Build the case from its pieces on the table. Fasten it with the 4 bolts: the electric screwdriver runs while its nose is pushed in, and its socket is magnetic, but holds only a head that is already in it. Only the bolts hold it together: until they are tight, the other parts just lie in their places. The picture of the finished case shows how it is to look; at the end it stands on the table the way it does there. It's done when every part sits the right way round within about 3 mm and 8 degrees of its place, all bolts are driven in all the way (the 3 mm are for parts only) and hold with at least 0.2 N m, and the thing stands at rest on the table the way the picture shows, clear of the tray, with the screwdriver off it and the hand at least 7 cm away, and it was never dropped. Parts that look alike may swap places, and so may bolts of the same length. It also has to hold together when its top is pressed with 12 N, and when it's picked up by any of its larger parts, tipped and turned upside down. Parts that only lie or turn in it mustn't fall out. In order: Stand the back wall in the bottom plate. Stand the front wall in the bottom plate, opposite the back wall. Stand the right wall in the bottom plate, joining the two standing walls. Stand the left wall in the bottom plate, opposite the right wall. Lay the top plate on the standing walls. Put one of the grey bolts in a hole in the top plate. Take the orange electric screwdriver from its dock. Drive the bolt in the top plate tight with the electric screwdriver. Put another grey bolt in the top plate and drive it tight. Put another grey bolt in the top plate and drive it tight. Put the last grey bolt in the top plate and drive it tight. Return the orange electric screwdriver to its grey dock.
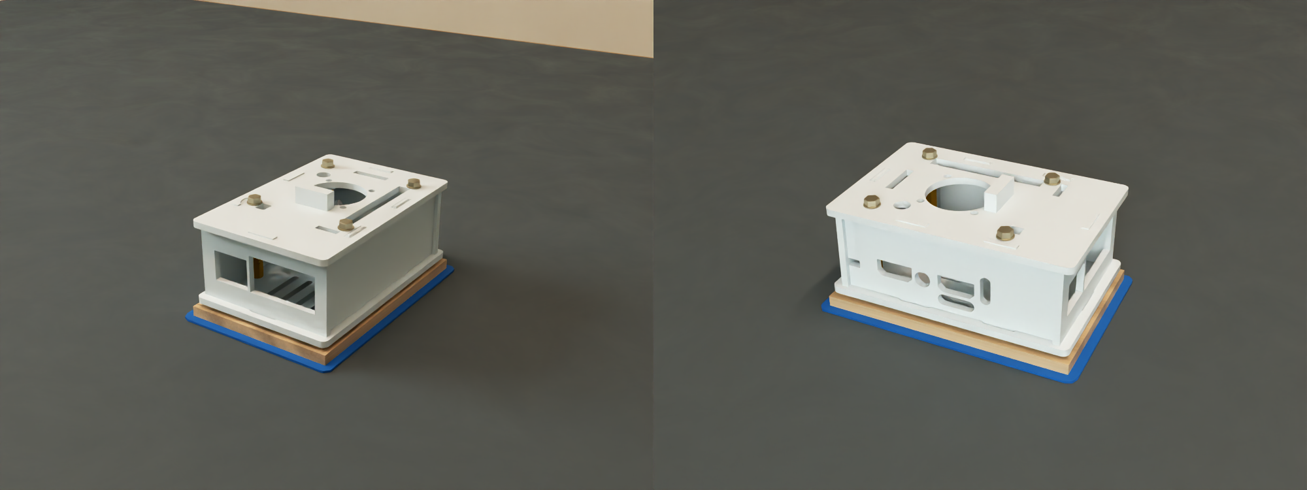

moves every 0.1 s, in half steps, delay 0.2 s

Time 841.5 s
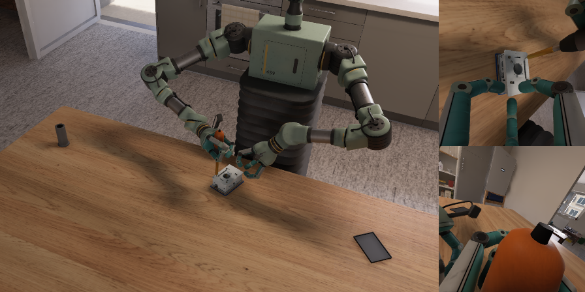C538 R518737544551497414415515449001t500500636i484484578m501499585e444719646 L534768563433575501426434512026t500521633i518489633m481489633e638705544

R502502503i535518443m485516435
Ri537519442m486515434
Ri534518441m485516435
Ri537519443m486515434
Ri535519442m485516435
Ri535519443m486515434
Ri536519442m485516435
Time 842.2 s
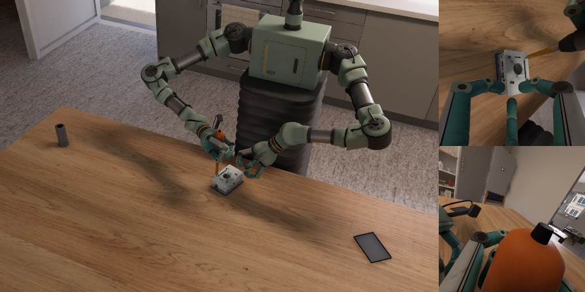C538 R518737544551497414415515449001t500500636i484484578m501499585e444719645 L534768563433575501426434512026t500521633i518489633m481489633e638705544

Rm486515434
R502498503i534518441m485516435
R501496502i535520443m486515434
R502494503i535519443m485516435
R502492503i537519442m486515434
Rm485516435
Ri534518441m486515434
Rm485516435
Ri535520443m486515434
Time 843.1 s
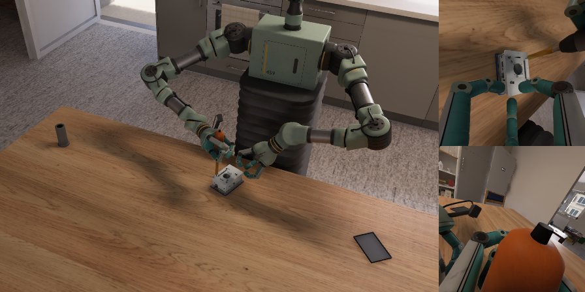C538 R518737544551497414415515449001t500500636i484484578m501499585e444718646 L534768563433575501426434512026t500521633i518489633m481489633e638705544

Ri535519443m485516435
Ri535518443m486515434
Ri537519442m485516435
Ri534518441m486515434
Ri535520443m485516435
Ri535518443m486515434
Ri537519442m485516435
R503496501m486515434
Ri537519443m485516435
Ri534518441m486515434
R503498501i535520443m485516435
R501500502m486515434
Ri535518443m485516435
R502500503i537519442m486515434
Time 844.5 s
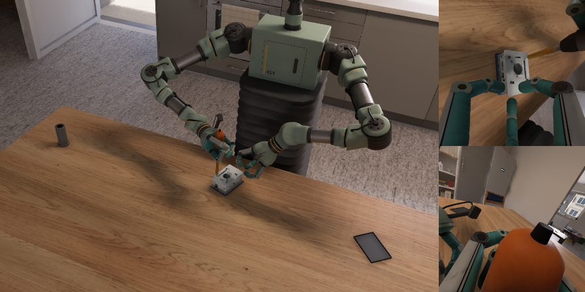C538 R519737544551497414415515449001t500500636i484484578m501499585e444719645 L534768563433575501426434512026t500521633i518489633m481489633e638705544

R502500503m485516435
Ri537519443m486515434
Ri534518441m485516435
Ri535520443m486515434
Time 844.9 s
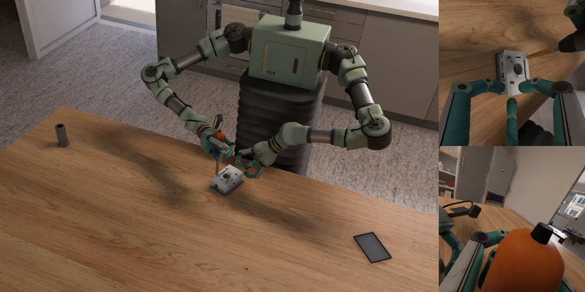C538 R519737544551497414415515449001t500500636i484484578m501499585e444719646 L534768563433575501426434512026t500521633i518489633m481489633e638705544

Rm485516435
Ri535518443m486515434
Ri537519442m485516435
Rm486515434
R501498502i537519443m485515435
R501500502i534518441m486515434
R501502502i535520443m485515435
R501504502m486515434
R501506502i535519443m485515435
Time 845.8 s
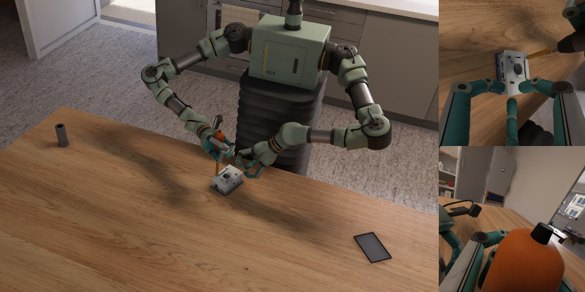C538 R519738544551496414415515449001t500500636i484484578m501499585e444719646 L534768563433575501426434512026t500521633i518489633m481489633e638705544

R501506502i534518441m486515434
R501506502i535520443m485515435
R501508502m486515434
R503510501i535518443m485516435
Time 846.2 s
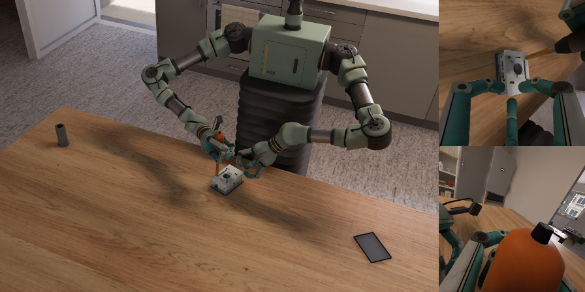C538 R519739544551497414415515449001t500500636i484484578m501499585e444720646 L534768563433575501426434512026t500521633i518489633m481489633e638704544

R503510501i537519442m486515434
Rm485516435
R502508503i537519443m486515434
Ri534518441m485516435
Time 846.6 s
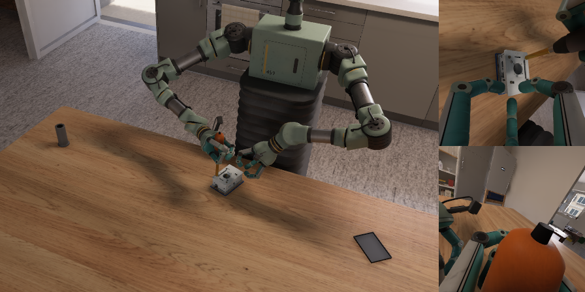C538 R519740544551497414415515449001t500500636i484484578m501499585e444720645 L534768563433575501426434512026t500521633i518489633m481489633e638705544

Rm486515434
Ri535520443m485516435
Ri537519442m486515434
R502506506i534518441m485516435
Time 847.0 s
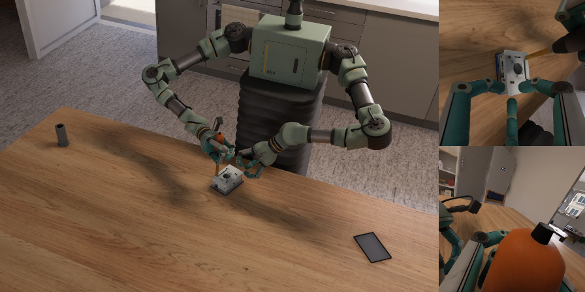C538 R519740544551498414415515449001t500500636i484484578m501498585e445720645 L534768563433575501426434512026t500521633i518489633m481489633e638705544

Ri537519443m486515434
R501506504i534518441m485516435
Rm486515434
Ri535519442m485516435
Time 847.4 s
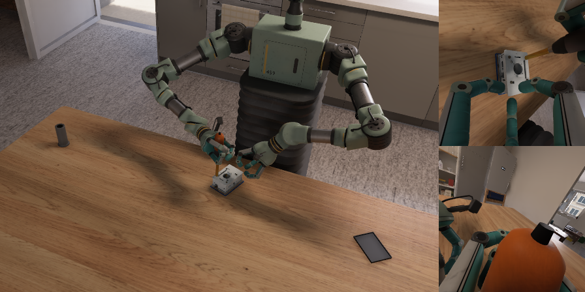C538 R519740544551498414415515449001t500500636i484484578m502498585e445720645 L534768563433575501426434512026t500521633i518489633m481489633e638705544

Ri535519443m486515434
R502506503i535520443m485516435
Ri535519443m486515434
Rm485516435
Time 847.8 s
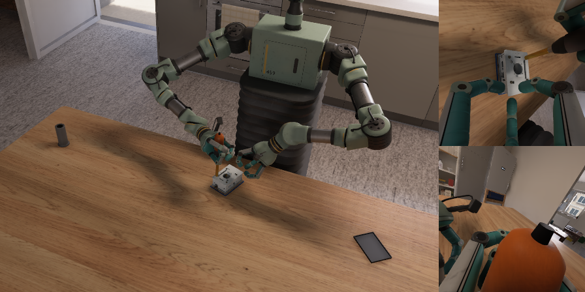C538 R518740544551498414415515449001t500500636i484484578m501498585e445720646 L534768563433575501426434512026t500521633i518489633m481489633e638705544

R503506505m486515434
Ri537519442m485516435
Rm486515434
Rm485516435
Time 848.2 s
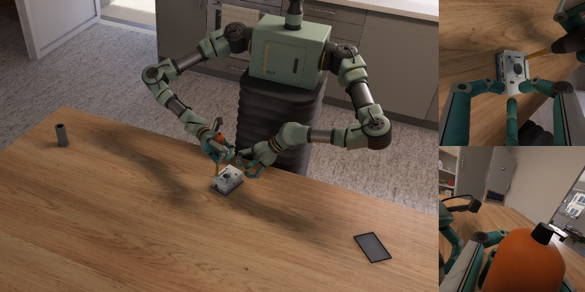C538 R519740544551498414415515449001t500500636i484484578m501498585e445720645 L534768563433575501426434512026t500521633i518489633m481489633e638705544

Ri534518441m486515434
Rm485516435
R502506503m486515434
Ri535520443m485516435
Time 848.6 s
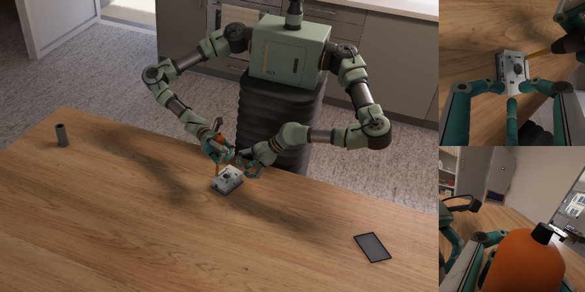C538 R519740544551498414415515449001t500500636i484484578m501498585e445721645 L534768563433575501426434512026t500521633i518489633m481489633e638705544

Rm486515434
Ri535519443m485516435
Rm486515434
R502506503i535518443m485516435
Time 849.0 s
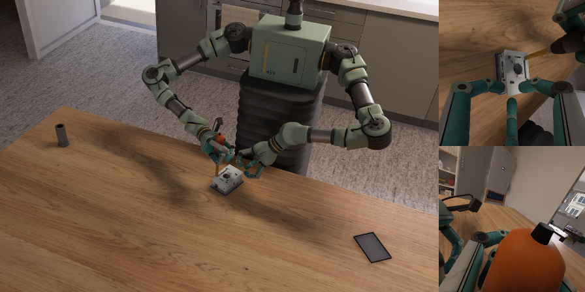C538 R519741544551498414415515449001t500500636i484484578m501498585e445721645 L534768563433575501426434512026t500521633i518489633m481489633e638705544

Ri537519442m486515434
Rm485516435
Rm486515434
Ri534519441m485516435
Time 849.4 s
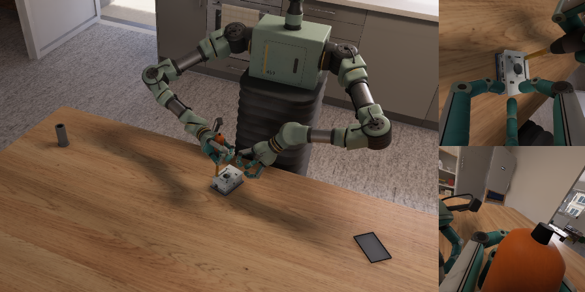C538 R519741544552498414416515449001t500500636i484483578m501498585e445721645 L534768563433575501426434512026t500521633i518489633m481489633e638705544

Ri535520443m486515434
Ri535519443m485516435
Ri536519442m486515434
Ri535520442m485516435
Ri535519443m486515434
